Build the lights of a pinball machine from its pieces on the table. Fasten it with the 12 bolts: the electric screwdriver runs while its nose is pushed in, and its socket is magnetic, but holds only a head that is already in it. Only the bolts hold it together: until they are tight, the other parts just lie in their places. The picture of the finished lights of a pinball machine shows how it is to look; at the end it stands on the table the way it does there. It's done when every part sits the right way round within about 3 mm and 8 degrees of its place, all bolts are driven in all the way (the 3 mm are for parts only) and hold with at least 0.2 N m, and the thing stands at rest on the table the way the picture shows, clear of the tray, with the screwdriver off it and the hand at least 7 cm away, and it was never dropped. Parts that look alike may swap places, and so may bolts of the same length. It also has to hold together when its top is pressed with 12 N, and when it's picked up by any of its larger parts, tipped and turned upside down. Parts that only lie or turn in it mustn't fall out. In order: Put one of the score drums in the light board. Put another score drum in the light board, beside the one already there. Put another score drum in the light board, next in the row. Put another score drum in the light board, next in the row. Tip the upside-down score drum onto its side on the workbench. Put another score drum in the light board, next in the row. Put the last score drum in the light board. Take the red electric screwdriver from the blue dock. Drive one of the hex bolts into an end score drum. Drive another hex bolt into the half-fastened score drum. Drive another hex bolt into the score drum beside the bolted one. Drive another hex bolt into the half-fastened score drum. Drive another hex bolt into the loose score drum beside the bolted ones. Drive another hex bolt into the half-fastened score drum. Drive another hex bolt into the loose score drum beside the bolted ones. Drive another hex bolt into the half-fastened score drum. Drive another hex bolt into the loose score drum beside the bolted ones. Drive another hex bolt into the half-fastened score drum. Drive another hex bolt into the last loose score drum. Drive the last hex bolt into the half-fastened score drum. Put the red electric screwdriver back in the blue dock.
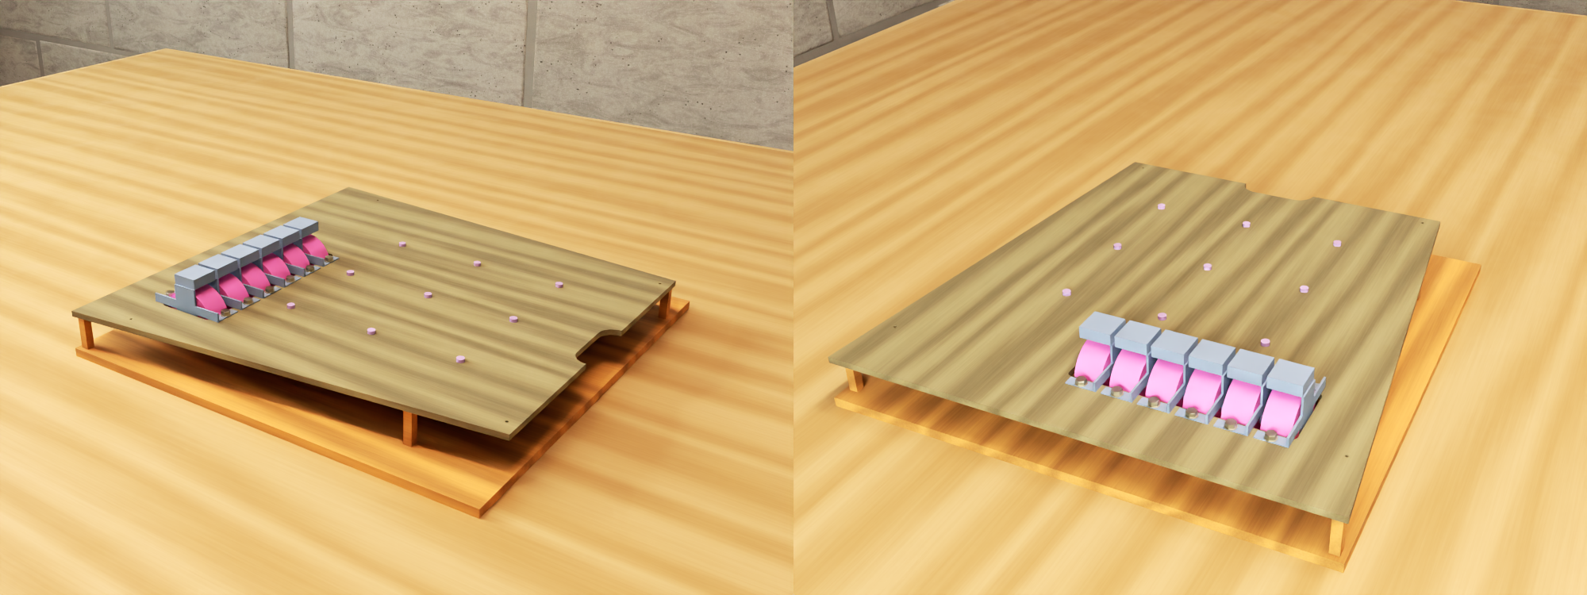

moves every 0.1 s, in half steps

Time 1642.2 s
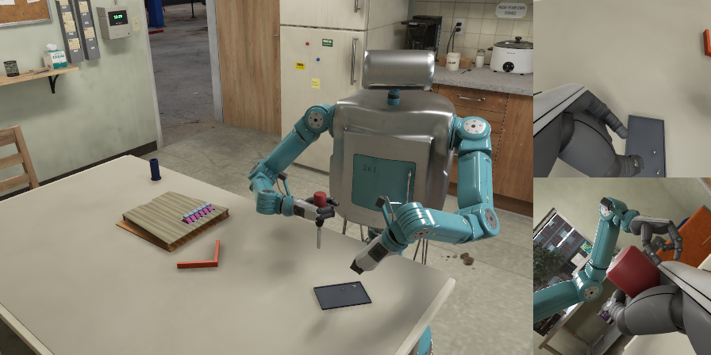C525 R553669548596500528528505404000t535565602i520539566m506539565e494680630 L562682498497568573571450549014t515474624i515432625m507456574e638662511

B509548532
B508538525
B505526518
B503513509
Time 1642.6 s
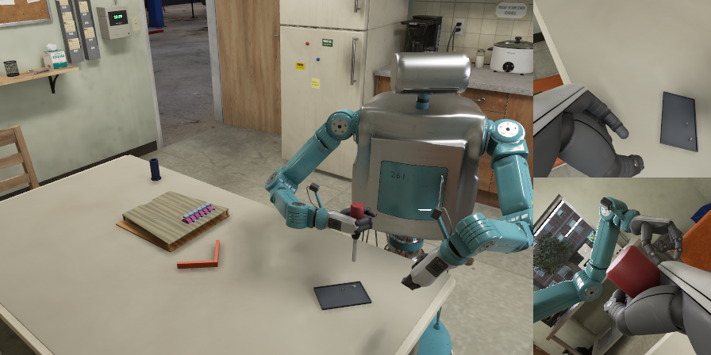C525 R574669534594501535535505407000t535565602i520539566m506539565e508680610 L587682484491568573567450555014t515474624i515432625m507456574e662662504

hold
hold
hold
Rm500508492
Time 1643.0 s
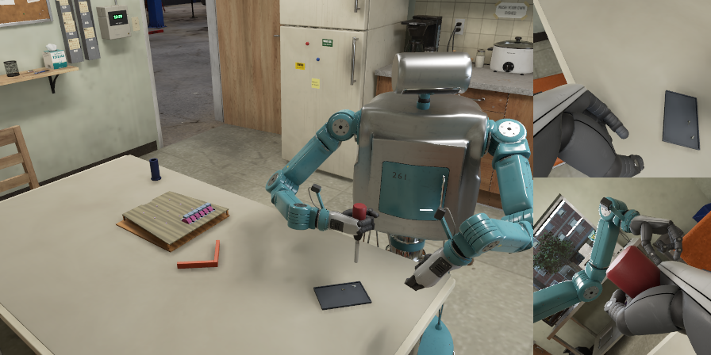C525 R574669534593500536535505407000t535565602i520539566m506539565e508680609 L587682484491568573566450555014t515474624i515432625m507456574e662662503

hold
hold
Ri502509492
Rm499508492
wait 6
Ri501509492m500508492
hold
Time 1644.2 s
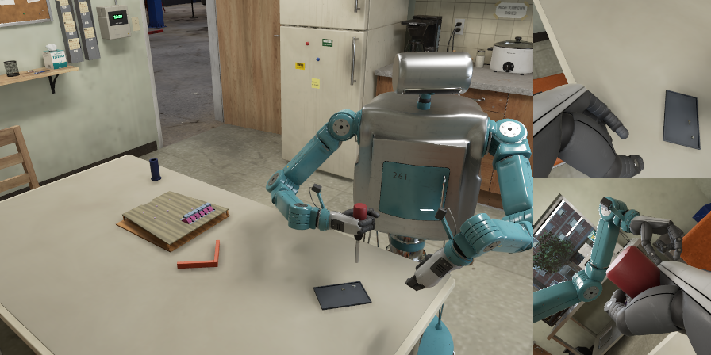C525 R574669533593501536536505407000t535565602i520539566m505539565e508680609 L588682484491568573566450555014t515474624i515432625m507456574e663662503

hold
hold
Rm501508491
hold
hold
hold
hold
Rm500508492
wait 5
Rm499508492
hold
Ri501509491
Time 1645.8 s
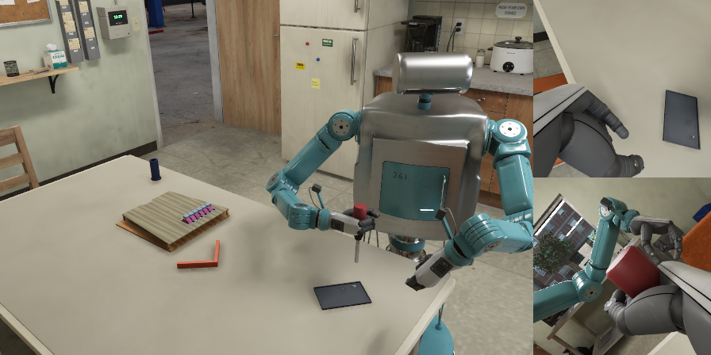C525 R574669533593501536536505407000t535565602i520539566m505539565e508680609 L588682484491568573566450555014t515474624i515432625m507456574e662662503

hold
hold
hold
hold
hold
Ri501509492
Rm501508492
hold
hold
hold
hold
hold
Rm500508492
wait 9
Rm499508492
hold
hold
hold
hold
hold
Rm501508492
hold
hold
Ri502509492
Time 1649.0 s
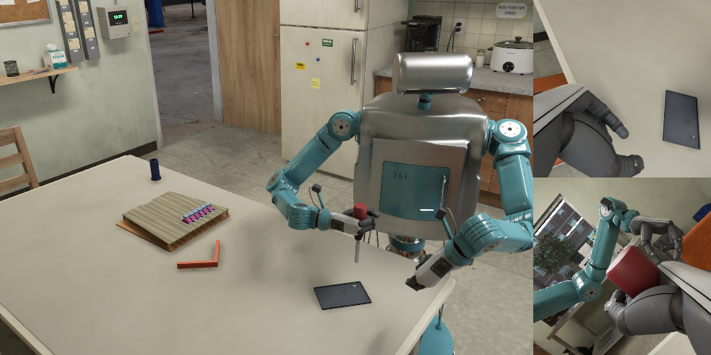C525 R574669533593501536536505407000t534565602i520539566m506539565e508680609 L588682484491568573566450555014t515474624i515432625m507456574e662662503

hold
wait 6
Ri501509492
Rm499508492
hold
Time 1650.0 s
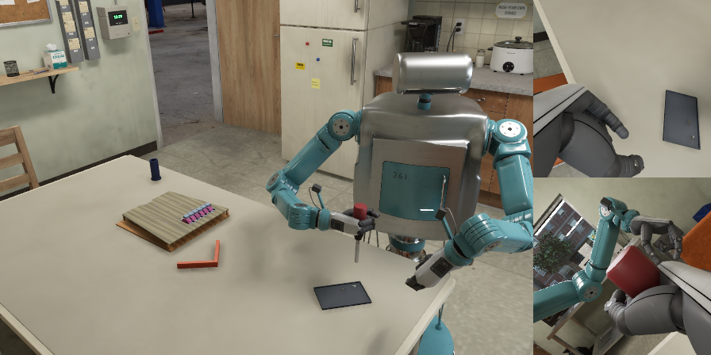C525 R574669533593501536536505407000t535565602i520539566m505539565e508680609 L588682484491568573566450555014t515474624i515432625m507456574e662662503

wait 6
Ri501509491m500508493
hold
hold
hold
Rm501508492
hold
hold
hold
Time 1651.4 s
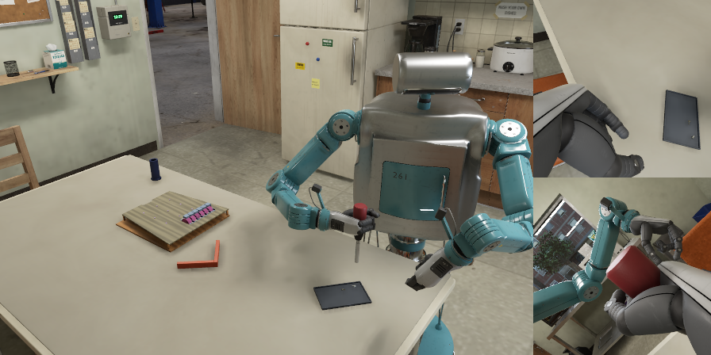C525 R574669533593501536535505407000t535565602i520539566m506539565e508680609 L588682484491568573566450555014t515474624i515432625m507456574e662662503

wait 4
Rm500508492
hold
R500500500
R497514505500490502500
R493534507500476502500
R491546510500468500500m499508492
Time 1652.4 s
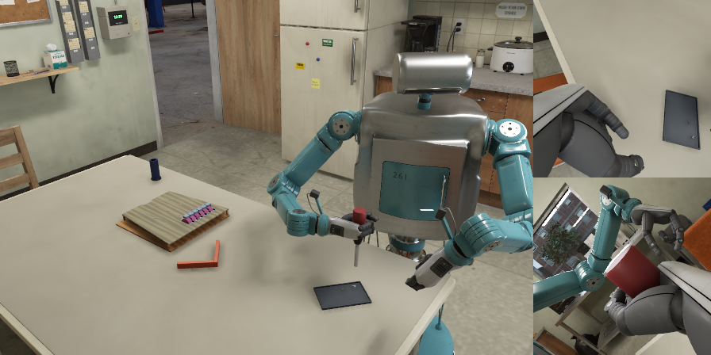C525 R573673535589500546546505411000t535565602i520539566m506539565e509681607 L588682484491568573566450555014t515474624i515432625m507456574e663662503

R492548512500464500500
R492552512500466502500
R491552510498472502500
R495542507498482502500
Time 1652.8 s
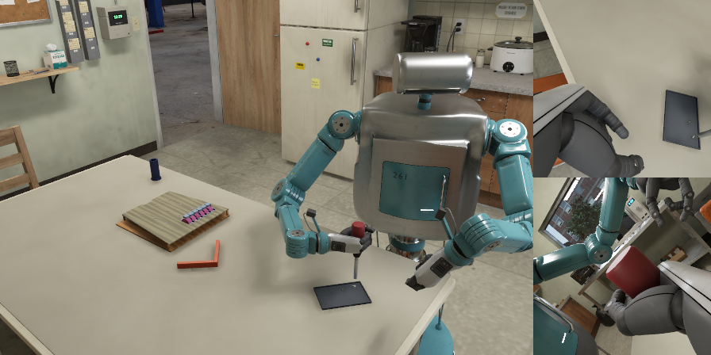C525 R571684538577500564564505423000t534565602i520539566m505539565e513683598 L588682484491568573566450555014t515474624i515432625m507456574e662662503

R499528504m500507491
R500518502i501509492
R500512500
R500506500m501508492
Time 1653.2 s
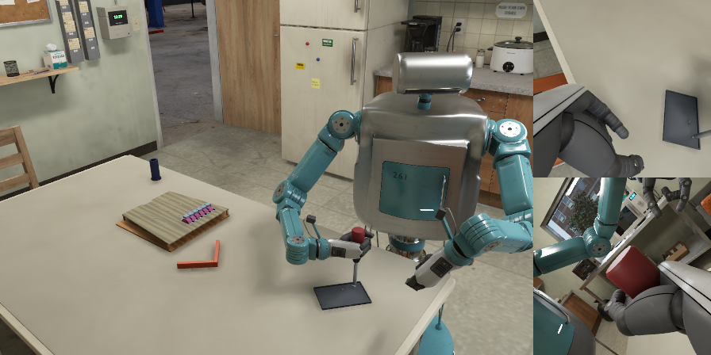C525 R571688538576500565565506424000t534565602i520539566m505539565e514684596 L588682484491568573566450555014t515474624i515432625m507456574e662662503

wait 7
Rm500508492
hold
hold
hold
hold
hold
Re491492497
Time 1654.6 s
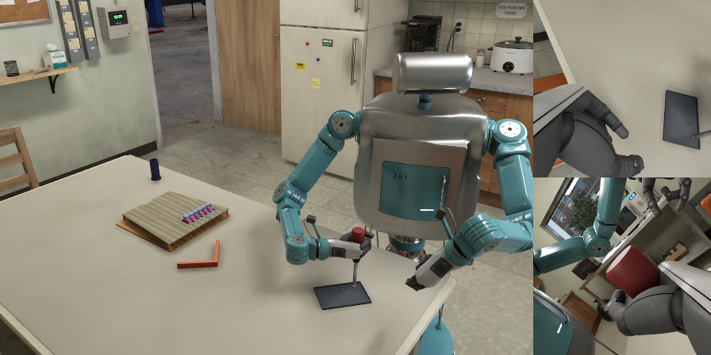C525 R571688538576500565565506424000t534565602i520539566m506539565e514684596 L588682484491568573566450555014t515474624i515432625m507456574e662662503

Re479482495
Re470474493
Re468470491
Re474474492
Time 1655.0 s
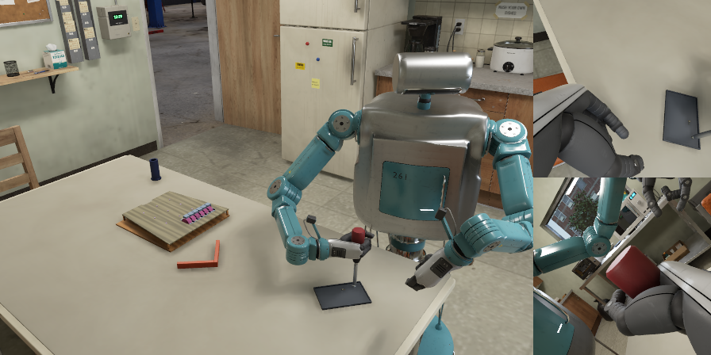C525 R571688538576500566565506425000t534565602i520539566m506539565e509679595 L588682484491568573566450555014t515474624i515432625m507456574e663662503

Rm499508492
Ri502509492
hold
hold
Rm500508492
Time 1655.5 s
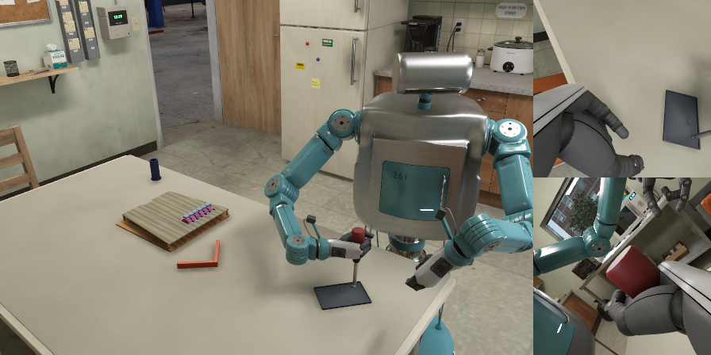C525 R571688538576500565565506424000t535565602i521539566m505539565e507677595 L588682484491568573566450555014t515474624i515432625m507456574e663662503

hold
hold
hold
hold
Rm501508492
hold
hold
Ri501509491
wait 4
Rm499508492
hold
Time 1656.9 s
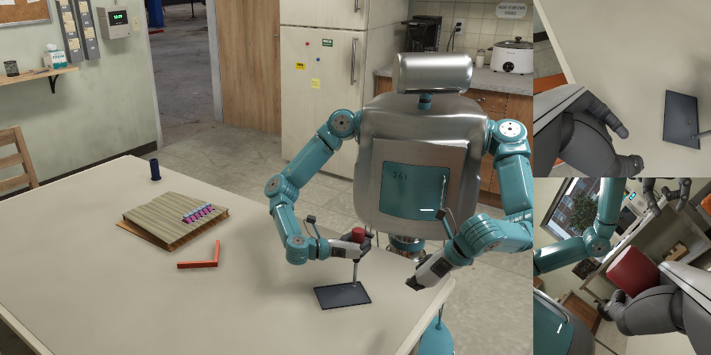C525 R571688538576500565565506424000t534565602i520539566m505539565e507677595 L588682484491568573566450555014t515474624i515432625m507456574e663662503

hold
Ri501509492
hold
hold
hold
hold
hold
Rm501508492
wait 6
Rm500508492
hold
hold
hold
hold
hold
R500502500
R502508498498500500500
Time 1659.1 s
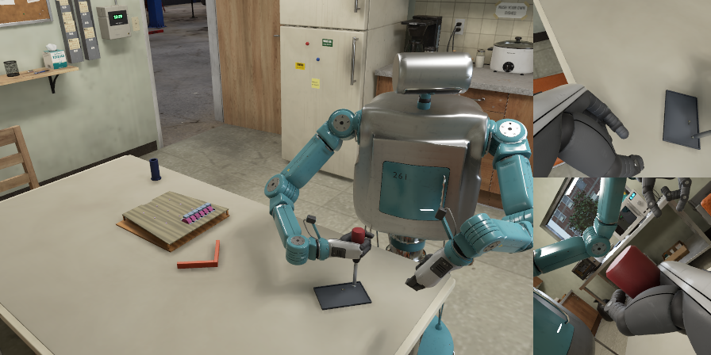C525 R571689538576500565565506424000t534565602i520539566m506539565e507677595 L588682484491568573566450555014t515474624i515432625m507456574e663662503

R502512498m499508492
R500512500
hold
R500502500
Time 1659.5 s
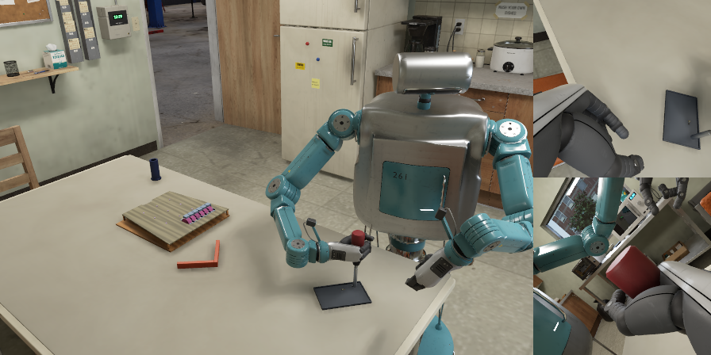C525 R571691538576501565565505424000t534565602i520539566m505539565e508678594 L588682484491568573566450555014t515474624i515432625m507456574e663662503

hold
hold
Rm500508492
hold
hold
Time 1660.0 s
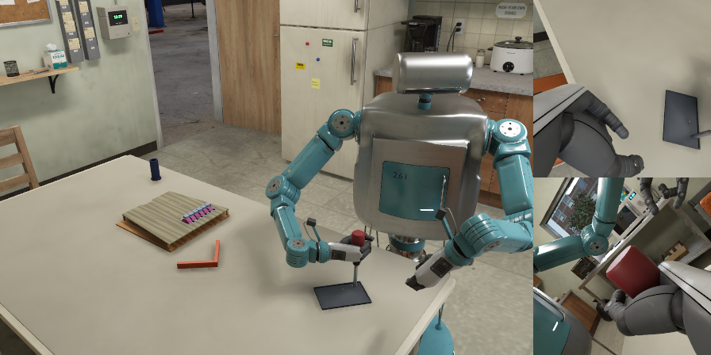C525 R571691538576501565565505424000t534565602i520539566m505539565e508678594 L588682484491568573566450555014t515474624i515432625m507456574e663662503

Rm501508492
hold
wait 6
Rm500508492
hold
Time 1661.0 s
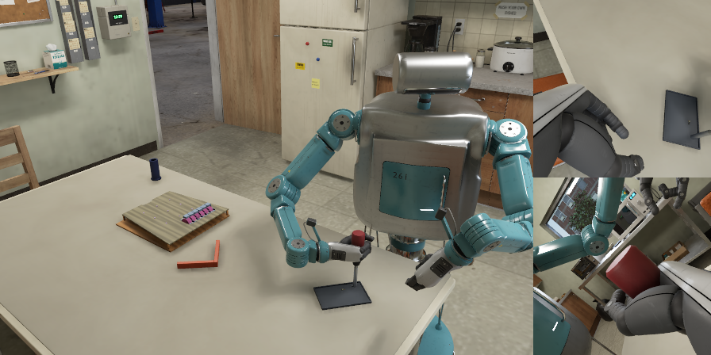C525 R571691538576501565565505424000t534565602i520539566m506539565e508678594 L588682484491568573566450555014t515474624i515432625m507456574e663662503

R502500498500508500500
R505500495500522500500e491498530
R509500492500532500500m499508492
R512500490500536500500
